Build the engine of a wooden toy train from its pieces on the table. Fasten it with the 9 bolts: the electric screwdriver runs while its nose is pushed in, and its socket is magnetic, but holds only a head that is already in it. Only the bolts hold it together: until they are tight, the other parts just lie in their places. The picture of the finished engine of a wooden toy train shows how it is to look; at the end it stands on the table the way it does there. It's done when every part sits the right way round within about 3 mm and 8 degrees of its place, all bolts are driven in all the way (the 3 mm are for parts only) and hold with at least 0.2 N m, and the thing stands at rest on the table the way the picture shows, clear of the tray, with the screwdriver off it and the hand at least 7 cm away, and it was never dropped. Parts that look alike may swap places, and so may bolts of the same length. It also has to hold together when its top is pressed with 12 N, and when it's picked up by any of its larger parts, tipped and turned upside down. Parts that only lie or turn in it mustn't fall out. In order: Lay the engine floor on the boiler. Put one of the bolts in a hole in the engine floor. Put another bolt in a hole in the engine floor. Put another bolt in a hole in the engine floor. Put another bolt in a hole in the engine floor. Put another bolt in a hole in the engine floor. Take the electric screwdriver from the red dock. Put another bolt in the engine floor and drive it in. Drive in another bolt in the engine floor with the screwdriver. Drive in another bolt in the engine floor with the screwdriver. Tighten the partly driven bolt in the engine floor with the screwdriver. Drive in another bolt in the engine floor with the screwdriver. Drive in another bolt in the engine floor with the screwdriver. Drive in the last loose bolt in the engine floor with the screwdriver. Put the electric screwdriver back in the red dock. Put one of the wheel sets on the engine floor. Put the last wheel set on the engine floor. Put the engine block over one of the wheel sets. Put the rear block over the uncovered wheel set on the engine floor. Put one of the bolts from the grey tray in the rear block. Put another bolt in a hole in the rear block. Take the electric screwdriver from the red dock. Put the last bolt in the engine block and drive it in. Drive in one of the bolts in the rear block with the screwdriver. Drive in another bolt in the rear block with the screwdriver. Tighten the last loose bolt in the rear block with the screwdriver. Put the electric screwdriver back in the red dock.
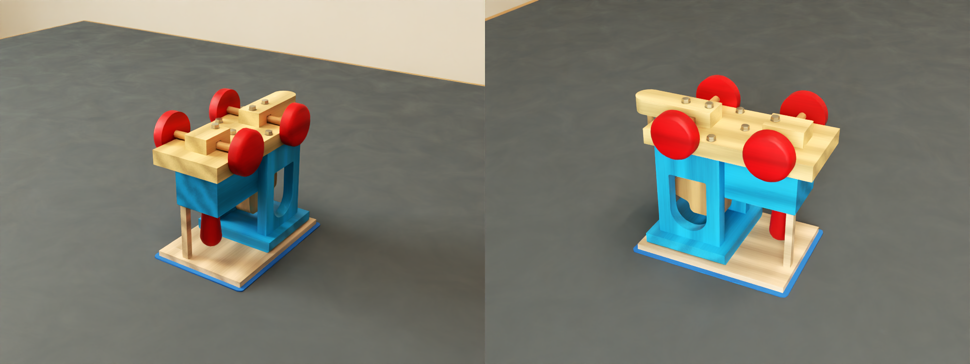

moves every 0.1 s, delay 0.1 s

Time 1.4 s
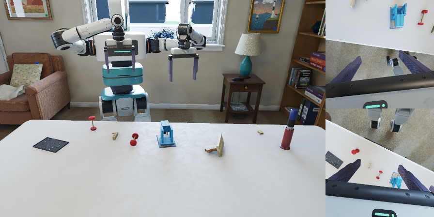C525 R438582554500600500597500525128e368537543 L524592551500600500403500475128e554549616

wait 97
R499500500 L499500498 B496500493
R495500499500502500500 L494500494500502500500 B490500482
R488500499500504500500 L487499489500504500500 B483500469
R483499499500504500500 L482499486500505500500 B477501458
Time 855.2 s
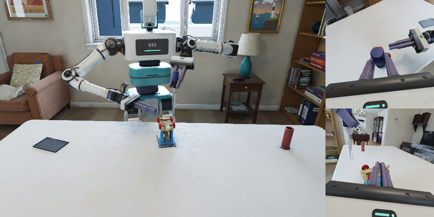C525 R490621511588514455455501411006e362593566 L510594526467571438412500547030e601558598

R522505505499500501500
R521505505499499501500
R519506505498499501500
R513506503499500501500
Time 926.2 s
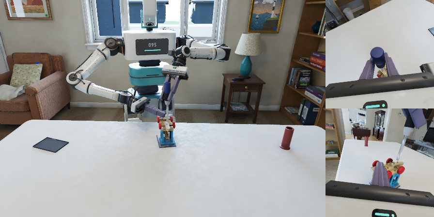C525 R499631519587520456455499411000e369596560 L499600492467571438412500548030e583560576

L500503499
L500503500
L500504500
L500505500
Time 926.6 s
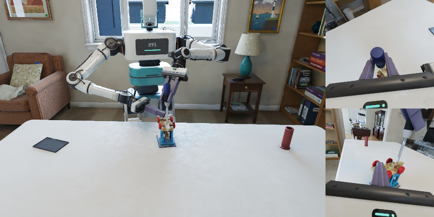C525 R499631519587520456455499411000e369596560 L499600491467571438412501548030e582561576

L500506500
L500506500
L500506500
L500507500
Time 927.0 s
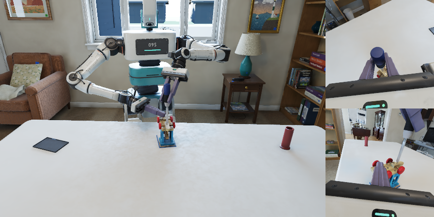C525 R499631519587520456455499411000e369596560 L499601491467571437412501548030e582561576

hold
hold
hold
L500505500
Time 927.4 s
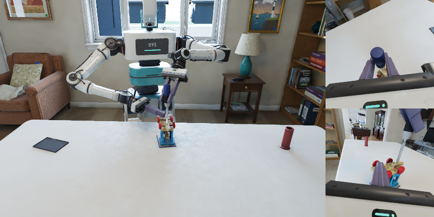C525 R499631519587520456455499411000e369596560 L499601491467571438412501548030e582561576

hold
hold
hold
hold
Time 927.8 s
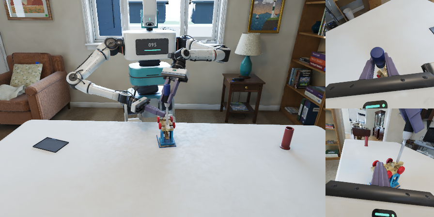C525 R499631519587520456455499411000e369596560 L499601491467571438412501548030e582561576

L500505500
hold
L500505500
hold
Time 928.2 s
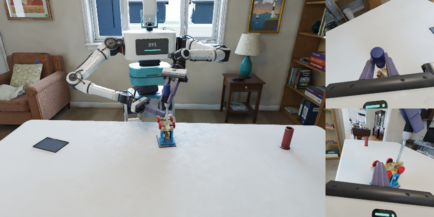C525 R499631519587520456455499411000e369596560 L499602491467571437412501548030e582561576

hold
L500505500
hold
hold
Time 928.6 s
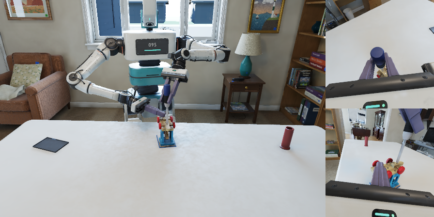C525 R499631519587520456455499411000e369596560 L499602491467571438412501548030e582561576

hold
hold
hold
L500503500
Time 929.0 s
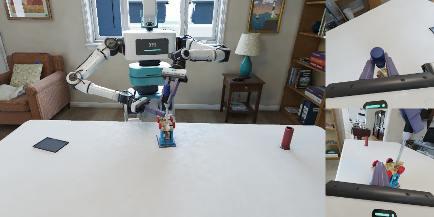C525 R499631519587520456455499411000e369596560 L499602491467571438412501548030e582561576

L500501500
L500499500
hold
hold
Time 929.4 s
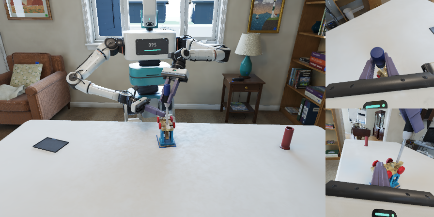C525 R499631519587520456455499411000e369596560 L499601491467571438412501548030e582561576

hold
hold
hold
L500503500
L500506500
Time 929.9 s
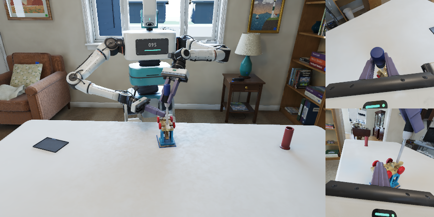C525 R499631519587520456455499411000e369596560 L499601491467571438412501548030e582561576

L500507500
hold
L501506500
hold
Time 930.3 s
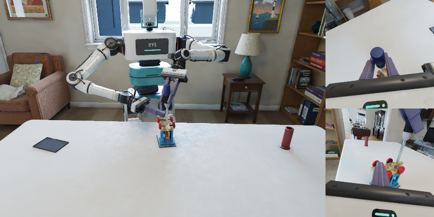C525 R499631519587520456455499411000e369596560 L499602491467571438412501548030e582561577

hold
hold
L500506500
hold
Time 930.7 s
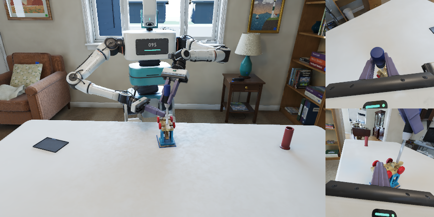C525 R499631519587520456455499411000e369596560 L499602491467571437412501548030e583562577

hold
hold
hold
L500506500
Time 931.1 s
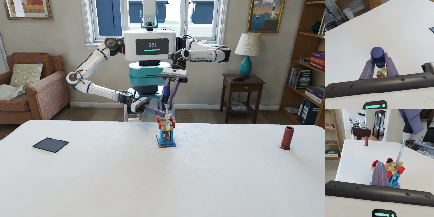C525 R499631519587520456455499411000e369596560 L499602491467571437412501548030e583562577

hold
L500506500
hold
L500506500
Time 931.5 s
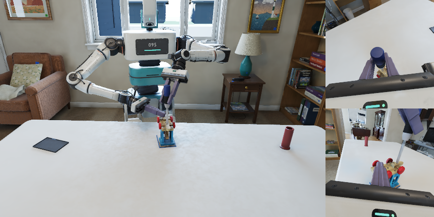C525 R499631519587520456455499411000e369596560 L499602491467571437412501548030e582562577

hold
L500506500
hold
L501507500
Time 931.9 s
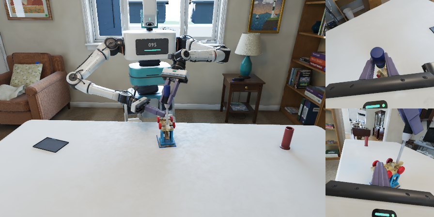C525 R499631519587520456455499411000e369596560 L499603491467571437412501548030e582562577

hold
hold
L500507500
L500507499
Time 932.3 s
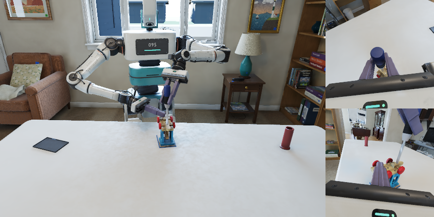C525 R499631519587520456455499411000e369596560 L499603491467570437412501548030e583562577

hold
hold
hold
L500506500
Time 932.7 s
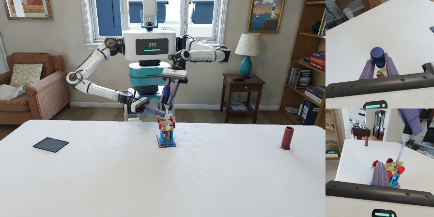C525 R499631519587520456455499411000e369596560 L499603491467571438412501548030e582562577

hold
hold
hold
hold
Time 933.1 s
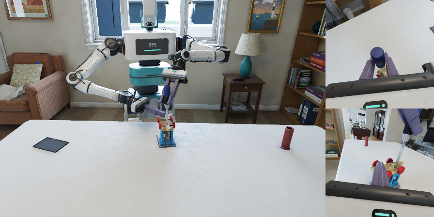C525 R499631519587520456455499411000e369596560 L499603491467571438412501548030e582562577

L500506500500501500500
hold
hold
hold
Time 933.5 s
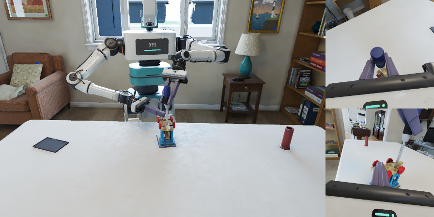C525 R499631519587520456455499411000e369596560 L499603491467570437412501548030e583562577

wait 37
L500504500
L500501500
L500498500
L500495500
L500489501
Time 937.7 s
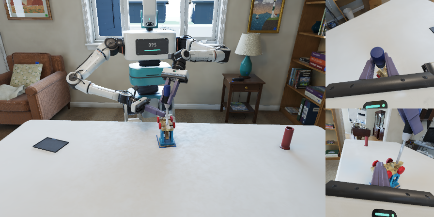C525 R499631519588520456455499411000e369596560 L499602491467571438412501548030e583562577

L499481502
L499487507
L498498513
L499505511
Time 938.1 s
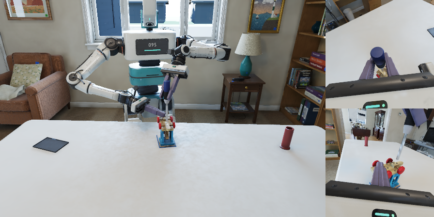C525 R499631519587520456455499411000e369596560 L498598495467571438412501548030e583559577

L500508505
L499508501
L499506500
L499503500
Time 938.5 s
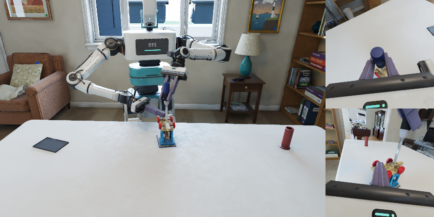C525 R499631519587520456455499411000e369596560 L498601496467571438412501548030e584561578

L500502500
L500503501
L500504501
L500505500
